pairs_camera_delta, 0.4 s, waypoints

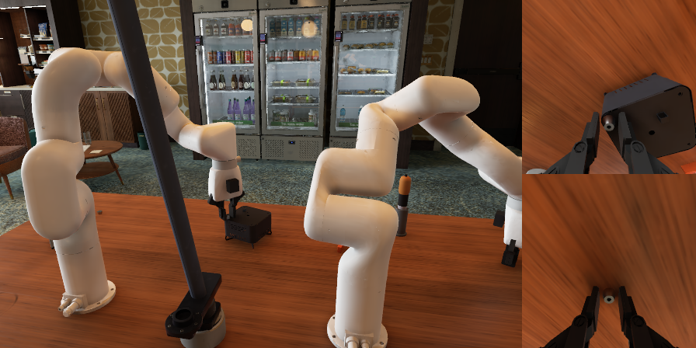R 706 229 986, 2 94 33, -66 26 -70, 26. L -107 118 1115, 2 94 33, 83 -20 52, 26. Camera 582, -2 -94 -33

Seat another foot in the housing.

R: position x=+0 y=+0 z=+0 rotation rx=+0.1 ry=+0.4 rz=-0.1 grip=-15 | L: rotation rx=+0.0 ry=+0.0 rz=+0.0
